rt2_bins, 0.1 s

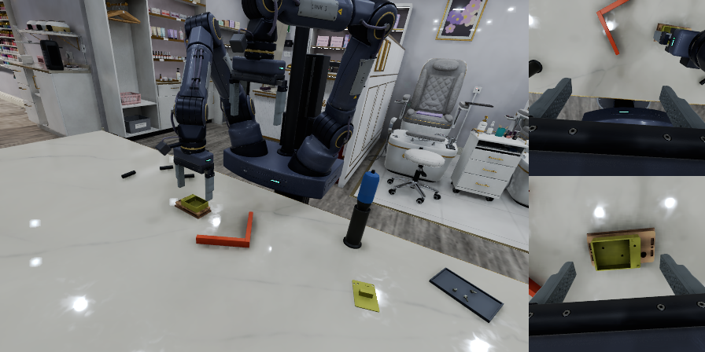R 477 -49 829, 1 0 -100, -5 -100 0, 105. L 431 112 1066, 0 0 -100, 0 -100 0, 110. Base. Camera 934 430 1192, -79 -44 -43, -52 85 8

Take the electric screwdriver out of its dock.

0 128 128 128 128 128 128 0 128 128 128 128 128 128 0 128 128 128
